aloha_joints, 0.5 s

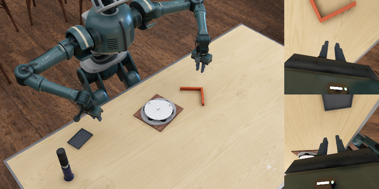R joints 71 88 -88 123 -82 70 99, 307 -320 75, -8 30 -95, -93 -37 -4, 26. L joints 92 71 -102 111 -93 80 -38, 409 340 98, 0 0 -100, -98 -20 0, 22. Torso joints 343. Base. Camera 1393 -872 1432, -55 44 -71, 64 77 -2
[1.607, 1.236, -1.781, 1.935, -1.625, 1.402, -0.665, 0.20, 1.239, 1.543, -1.538, 2.150, -1.429, 1.222, 1.726, 0.24, 0.343, 0.000, 0.000, 0.000]

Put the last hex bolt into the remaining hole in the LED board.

[1.607, 1.236, -1.781, 1.936, -1.626, 1.402, -0.664, 0.20, 1.216, 1.610, -1.510, 2.147, -1.574, 1.345, 2.268, 0.24, 0.343, 0.000, 0.000, 0.000]
